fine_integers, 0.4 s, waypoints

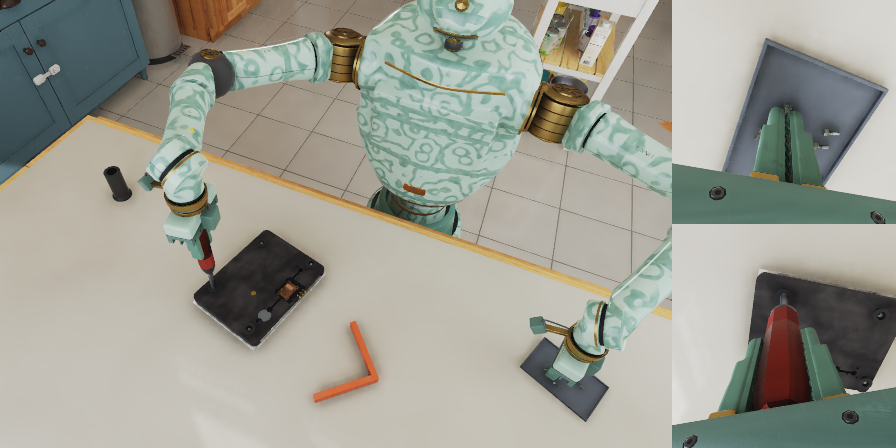R 623 -312 951, 0 -1 -100, -98 -18 0, 30. L 504 402 777, 0 -1 -100, -96 27 0, 2. Base. Camera 1017 98 1671, -59 -21 -78, -39 92 4
62324,-31168,95081,24087,-20119,75,2957,50391,40215,77666,18991,-24957,88,208,0,0,0

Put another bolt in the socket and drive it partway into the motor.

62391,-31169,94625,24105,-20151,-20,1965,50644,37397,82275,18833,-24746,441,411,0,4,0
